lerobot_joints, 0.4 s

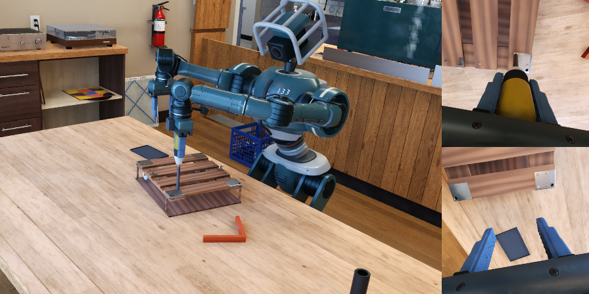R joints 103 57 -81 107 -77 106 -30, 420 -258 252, 1 0 -100, 99 -13 1, 59. L joints 100 5 -88 57 -83 97 32, 551 9 214, 1 -1 -100, 36 93 0, 35. Torso joints 314. Base. Camera 1475 1142 803, -65 -67 -36, -73 68 8
{"right_j1.pos": 102.7, "right_j2.pos": 56.7, "right_j3.pos": -81.5, "right_j4.pos": 107.4, "right_j5.pos": -77.0, "right_j6.pos": 105.7, "right_j7.pos": -29.6, "right_grip.pos": 54, "left_j1.pos": 99.7, "left_j2.pos": 5.0, "left_j3.pos": -88.3, "left_j4.pos": 57.3, "left_j5.pos": -83.2, "left_j6.pos": 96.8, "left_j7.pos": 31.8, "left_grip.pos": 32, "t1.pos": 314.1, "forward.pos": 0.0, "left.pos": 0.0, "turn_left.pos": 0.0}

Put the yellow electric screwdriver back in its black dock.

{"right_j1.pos": 102.7, "right_j2.pos": 56.7, "right_j3.pos": -81.5, "right_j4.pos": 107.4, "right_j5.pos": -77.0, "right_j6.pos": 105.7, "right_j7.pos": -29.6, "right_grip.pos": 54, "left_j1.pos": 102.7, "left_j2.pos": 4.5, "left_j3.pos": -87.0, "left_j4.pos": 54.8, "left_j5.pos": -81.7, "left_j6.pos": 100.2, "left_j7.pos": 30.7, "left_grip.pos": 0, "t1.pos": 314.2, "forward.pos": 0.0, "left.pos": 0.0, "turn_left.pos": 0.0}
